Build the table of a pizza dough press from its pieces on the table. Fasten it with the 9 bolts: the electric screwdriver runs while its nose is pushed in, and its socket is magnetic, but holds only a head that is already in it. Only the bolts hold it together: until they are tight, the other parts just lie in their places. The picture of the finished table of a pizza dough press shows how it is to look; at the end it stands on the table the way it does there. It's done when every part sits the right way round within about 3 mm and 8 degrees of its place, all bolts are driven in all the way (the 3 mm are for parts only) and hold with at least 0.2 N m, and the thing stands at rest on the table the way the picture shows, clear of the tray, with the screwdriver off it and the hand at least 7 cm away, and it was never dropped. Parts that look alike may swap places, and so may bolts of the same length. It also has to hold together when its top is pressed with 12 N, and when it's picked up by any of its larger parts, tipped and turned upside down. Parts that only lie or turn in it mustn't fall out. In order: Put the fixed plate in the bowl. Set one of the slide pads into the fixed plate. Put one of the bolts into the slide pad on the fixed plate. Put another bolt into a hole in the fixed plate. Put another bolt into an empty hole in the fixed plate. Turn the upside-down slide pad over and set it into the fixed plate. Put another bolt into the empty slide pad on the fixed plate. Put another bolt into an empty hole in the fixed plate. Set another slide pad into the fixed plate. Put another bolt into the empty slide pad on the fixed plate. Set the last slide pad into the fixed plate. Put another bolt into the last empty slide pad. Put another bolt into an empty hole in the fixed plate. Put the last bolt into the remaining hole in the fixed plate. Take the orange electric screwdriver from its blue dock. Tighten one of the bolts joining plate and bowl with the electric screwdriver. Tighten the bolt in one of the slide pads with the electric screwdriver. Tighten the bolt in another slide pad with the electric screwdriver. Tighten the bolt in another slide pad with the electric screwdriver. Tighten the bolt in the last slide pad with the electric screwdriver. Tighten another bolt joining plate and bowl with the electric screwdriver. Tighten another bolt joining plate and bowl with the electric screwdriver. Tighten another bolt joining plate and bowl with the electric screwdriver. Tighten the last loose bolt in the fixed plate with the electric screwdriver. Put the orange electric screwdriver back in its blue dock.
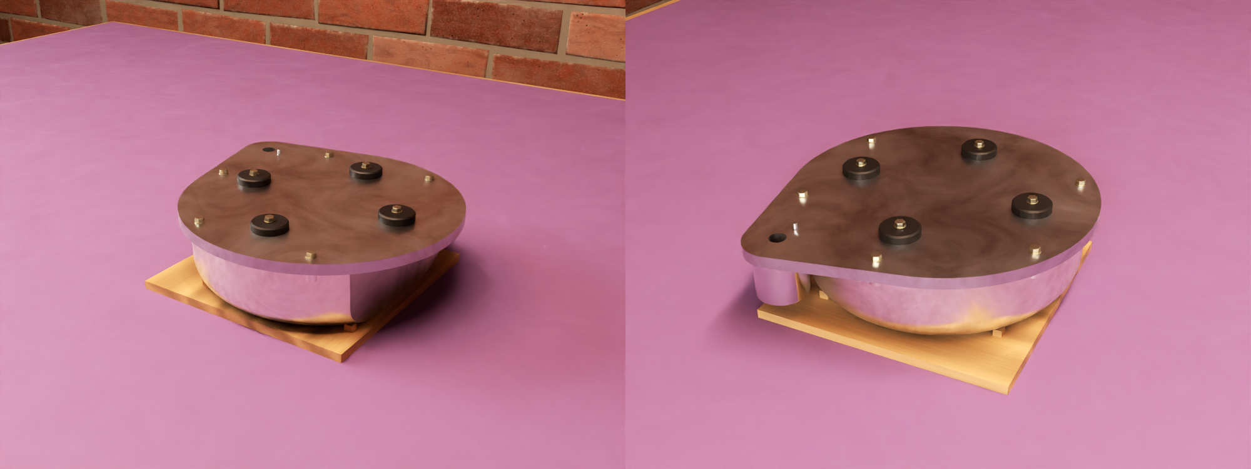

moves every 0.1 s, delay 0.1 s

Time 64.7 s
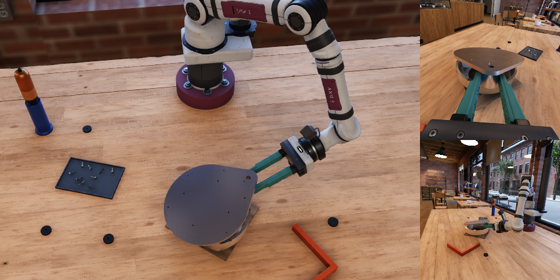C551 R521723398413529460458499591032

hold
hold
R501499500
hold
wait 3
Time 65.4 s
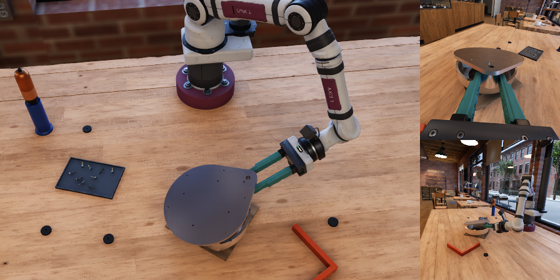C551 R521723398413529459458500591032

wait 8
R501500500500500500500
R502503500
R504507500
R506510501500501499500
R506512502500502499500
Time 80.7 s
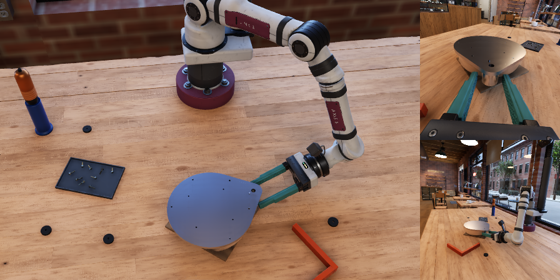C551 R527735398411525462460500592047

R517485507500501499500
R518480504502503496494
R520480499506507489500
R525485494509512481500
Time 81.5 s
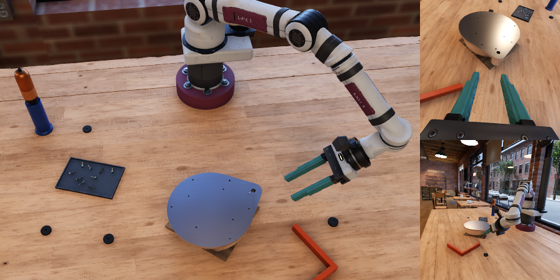C551 R549726395429571494486495599041

R542510481502515460500
R539513482499514460500
R535517484496514463500
R529519487495513468500
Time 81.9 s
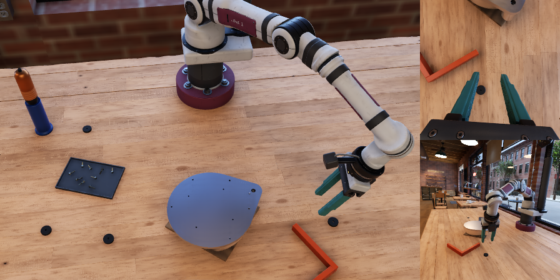C551 R565732388476597504504497600041

R520517491495509476500
R512513495496506485500
R505507498498503492500
R501503499
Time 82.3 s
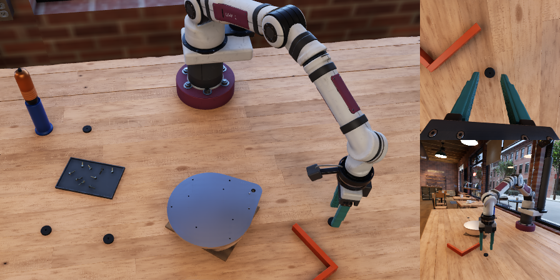C551 R571737385500600500514500599041

hold
hold
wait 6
R500501500500500500496
R501505501
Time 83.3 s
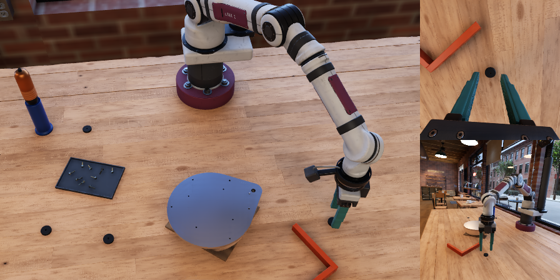C551 R571737385500600500514500599041

R502509501
R502511501
R501511501
R500509500
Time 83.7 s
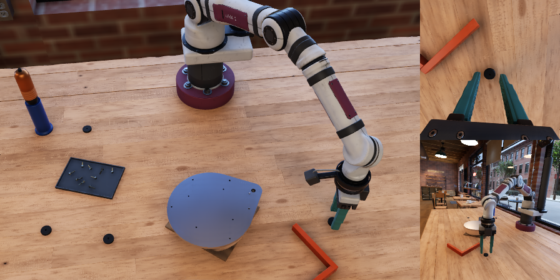C551 R571742386500600500514500599037

R499507500
R499505499
R500503500
hold
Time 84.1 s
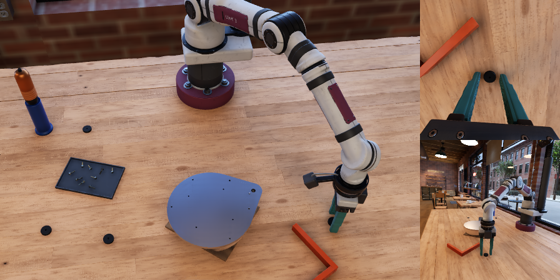C551 R571744385500600500514500599037

R500500500
R500500499500500500464
hold
R500500500
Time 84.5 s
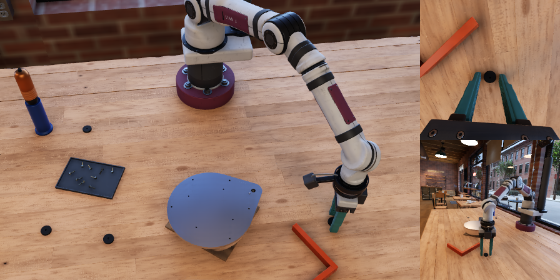C551 R571744385500600500514500599024

hold
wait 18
R500498500
R500493500
R499486500
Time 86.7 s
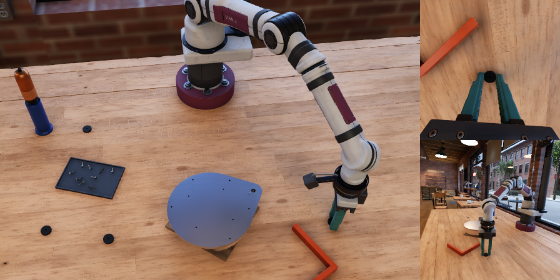C551 R571743385500600500514500599023

R495475500500502500500
R488465500500503500500
R477460498500505501500
R467461495501506501500
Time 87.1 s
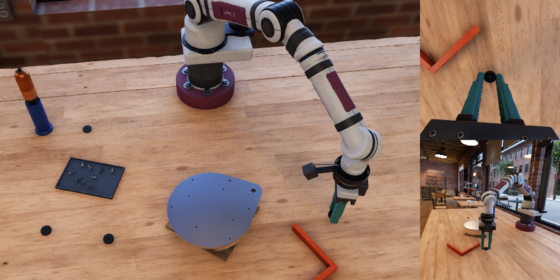C551 R569734385501600499516501599023

R461470493501508501500
R456480492501509501500
R451489491501509501500
R448495490501509501500
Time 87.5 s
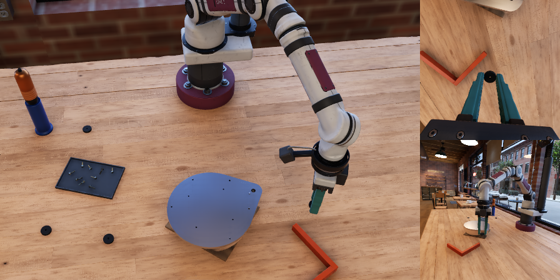C551 R551720382501600499528500596023

R448499490500509501500
R449500491500509501500
R448501492500509501500
R446502491500509501500
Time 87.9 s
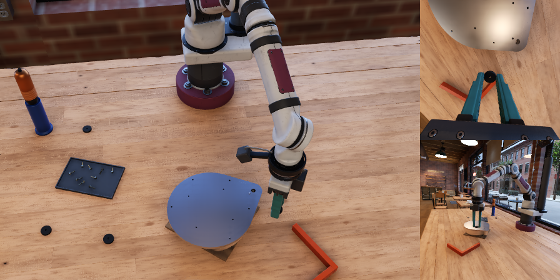C551 R530720378501600500540500592023

R447502492500509501500
R448502494500510501500
R447503495500510501500
R450507495500510501500
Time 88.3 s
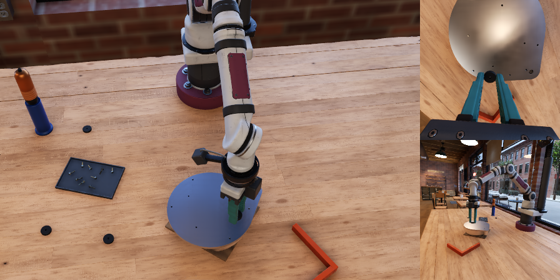C551 R508720375501600499552500585023

R460512496500508501500
R471514497500506501500
R484513498
R494509499
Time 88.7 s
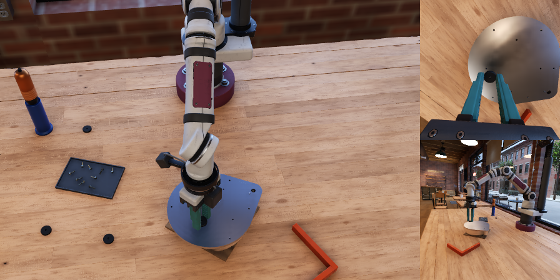C551 R493725374500600500561500579023

R499505499
R500502500500501500500
hold
hold
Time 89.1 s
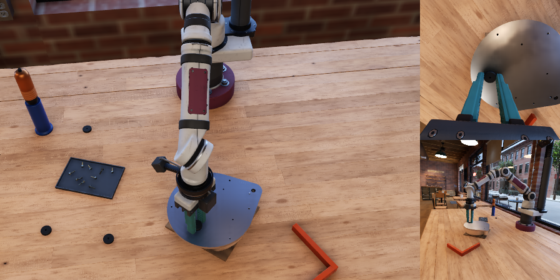C551 R492727374500600500562500579023

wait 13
R499501499
R499503499
R499503500
R500502500
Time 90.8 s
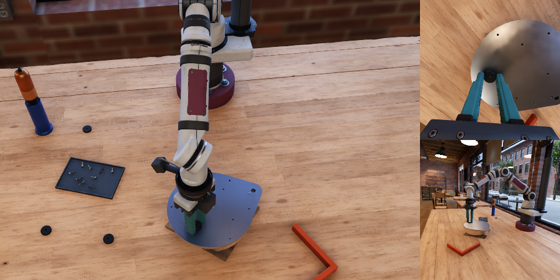C551 R492728374500600500562500579023

R500502500
R500502500
hold
R500500500500500500515
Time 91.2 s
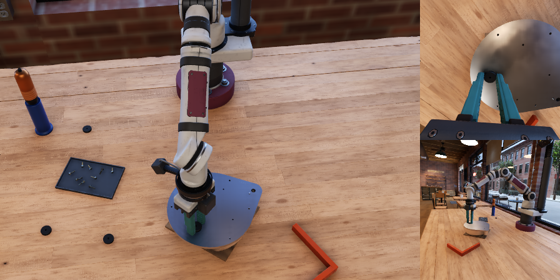C551 R492728374500600500562500579023

R500500500500500500509
hold
hold
hold
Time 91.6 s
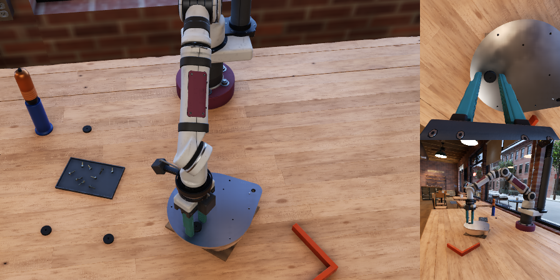C551 R492729374500600500562500579032

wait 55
R500498500
R499495501500500500482
R494492505499504500500
R486490510499509499500
R475492518499515499500
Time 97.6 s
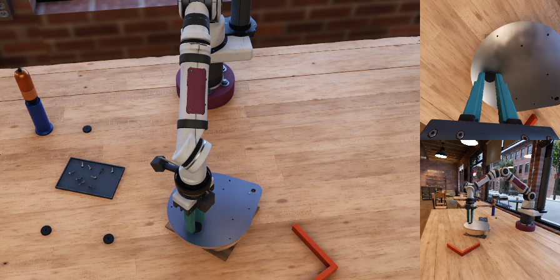C551 R490726375500600499565501576014

R465495526498520498500
R460497530498522498500
R459498529498522499500
R460500530499522499500
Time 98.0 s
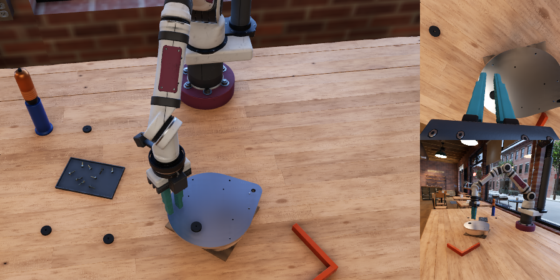C551 R476724386503600495583501555014

R460502531499521499500
R461504532499521500500
R461506533499521500500
R462508533498521500500
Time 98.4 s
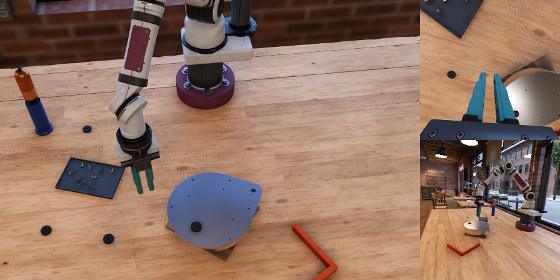C551 R459725399502600491596500527014

R463509532498522500500
R463511533499523500500
R461515535499524501500
R464519533499524501500
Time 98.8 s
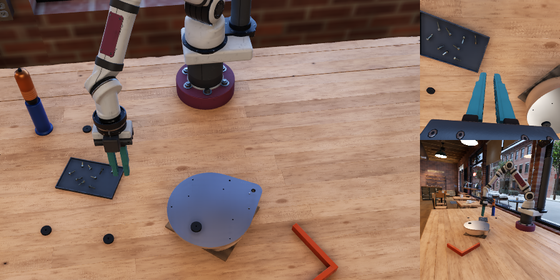C551 R446728411500599487600500499014

R470522527499522501500
R479520519499517501500
R486516513500511502500
R493510507501506501500
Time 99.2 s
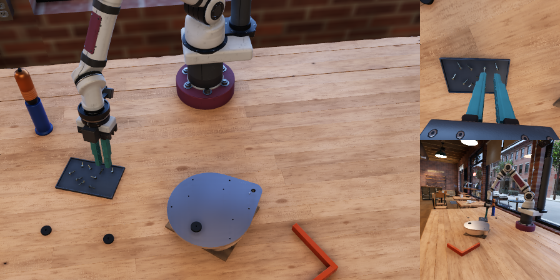C551 R433737423496599486595499468014

hold
hold
R500500500
hold
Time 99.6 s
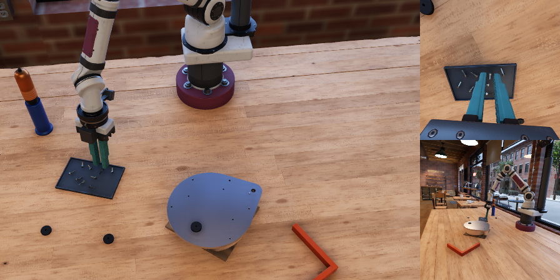C551 R432739424495599487593500464014

hold
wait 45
R500501500500501500496
R500504501500502500500
R500506501500503500500
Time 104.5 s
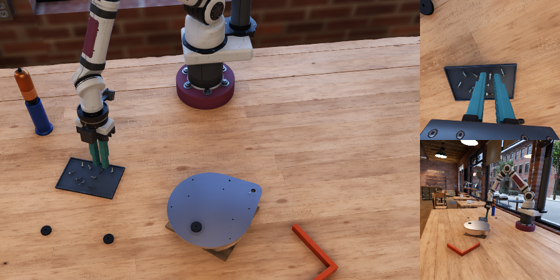C551 R432740424494599487593500463010

R500506500
R500506500
R501506500
R501505501
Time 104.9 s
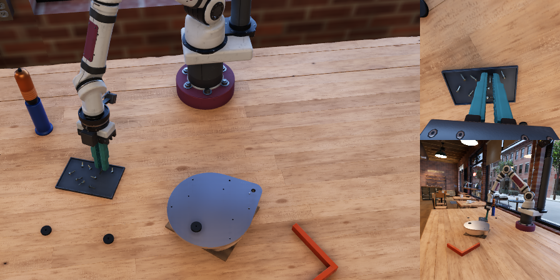C551 R432742424494599487592500462010

R500504500
R500503500
hold
hold
R500501500500500500503
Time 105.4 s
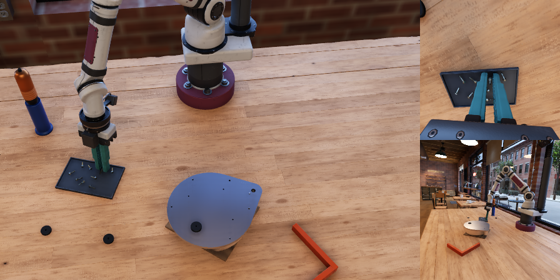C551 R432743424494599487592501462010

R500501500500500500503
R500501500500500500503
R500501500500500500495
hold
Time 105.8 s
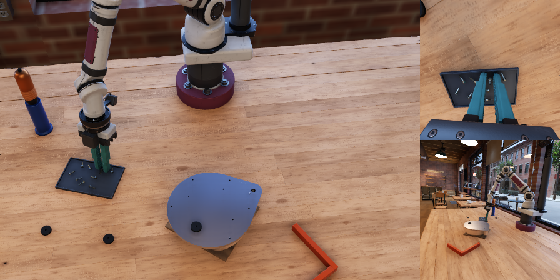C551 R432743424494599487592501462007

R500501500500500500497
hold
hold
R500501500500500500508
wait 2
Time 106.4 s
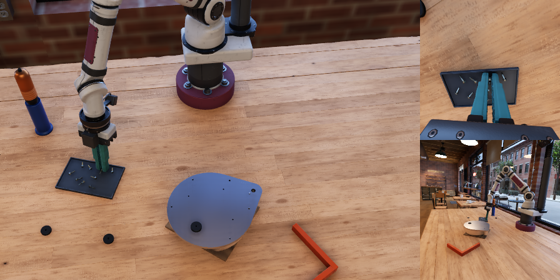C551 R432743424494599487592501462006

hold
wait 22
R501499500
R501493500
R502483498500502498500
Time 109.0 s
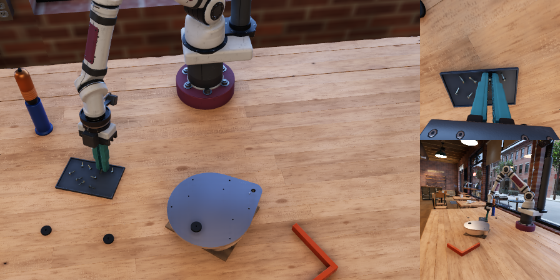C551 R432742424494599487592501462006

R504471496500506496500
R509462491501511492500
R516457484502517486500
R522459478503522481500
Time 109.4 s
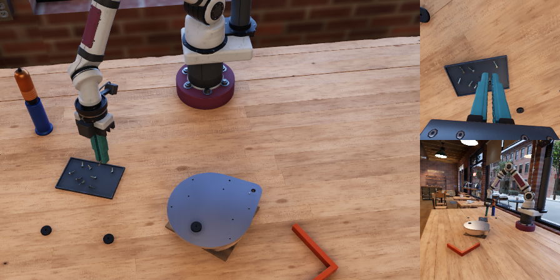C551 R436727420503599488585492448006

R528468475504526478500
R533479472504528475500
R537488468503530473500
R539493466503531472500
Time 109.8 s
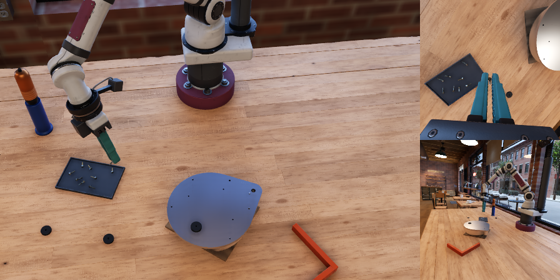C551 R447718411527596489557475422006

R538497467503530472500
R538499467503530472500
R540500467503530471500
R541499466503530470500
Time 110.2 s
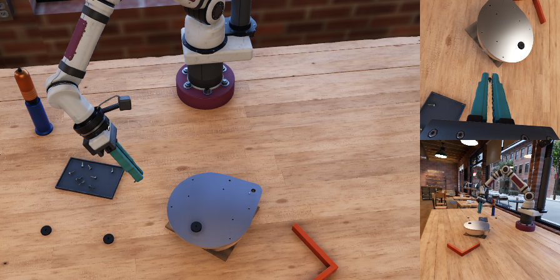C551 R465716395557578474500468405006

R541499467502529470500
R541500468502528470500
R541502469502528469500
R538504471502527469500
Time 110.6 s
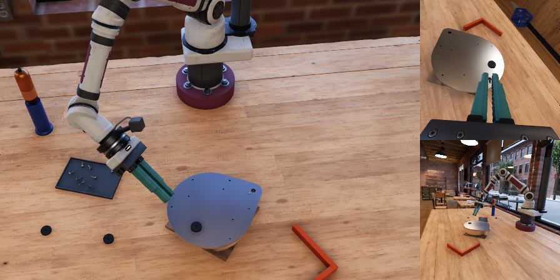C551 R483716381570551451452483414006

R530506476501524473500
R520508483500519479500
R511508491500512487500
R505507496500506494500
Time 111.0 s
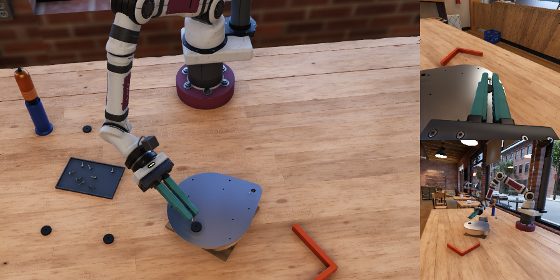C551 R492719373567530432429502430006

R502504499
hold
hold
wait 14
R500501500500500499500
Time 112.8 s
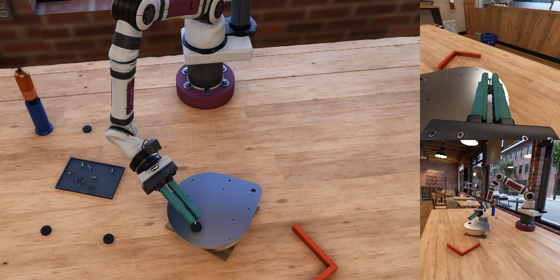C551 R492720373566529431427503431006

R501504501502500498500
R501505501502500497500
R500505500
R500504500
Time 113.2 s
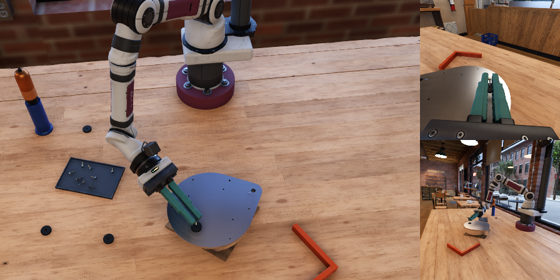C551 R493722373567529432428507431006

hold
R500501500
R500501500
hold
hold
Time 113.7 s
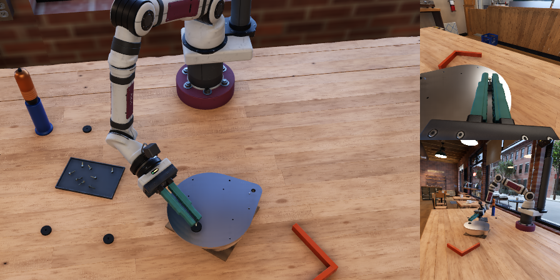C551 R493722373567529432427507431006

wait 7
R500500500500500502500
hold
R500501500
hold
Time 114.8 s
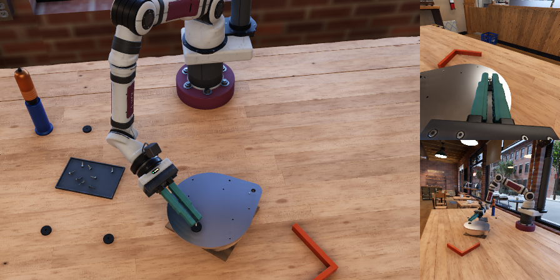C551 R493723373567530432427505432006

R500502501
hold
R500502500
R500502500500500501500
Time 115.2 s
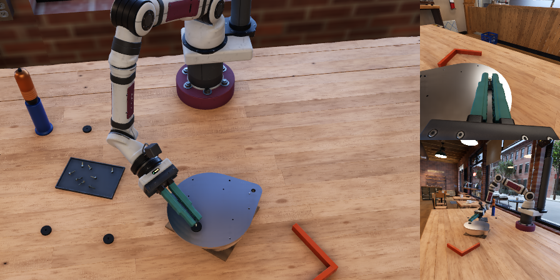C551 R493723374567530432427505431006

R500501500
hold
hold
hold
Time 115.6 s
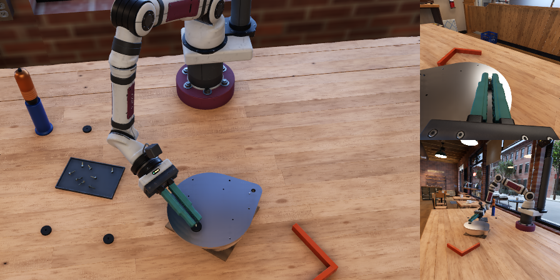C551 R493724374566530432427505431006

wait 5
R500500500499500499500
R500501500497500498500
R499502500496500498500
R499503500
R500503500
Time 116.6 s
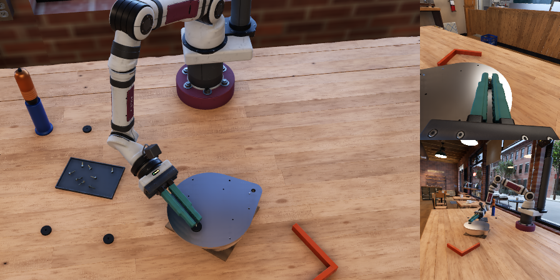C551 R493724374567526431427504431006

hold
R501501500
R500501500
hold
